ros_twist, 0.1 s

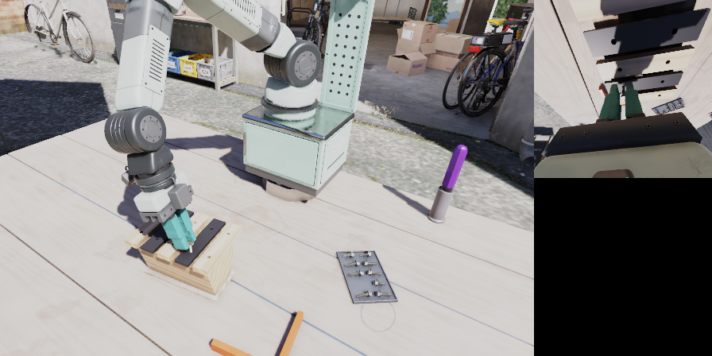R 489 26 145, -6 30 -95, -98 -19 0, 14. Camera 817 419 596, -72 -45 -53, -55 84 2

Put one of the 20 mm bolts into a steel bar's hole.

twist: {linear: {x: -0.001, y: 0.001, z: -0.018}, angular: {x: 0.00, y: 0.00, z: 0.00}}
gripper: {position: 0.000}
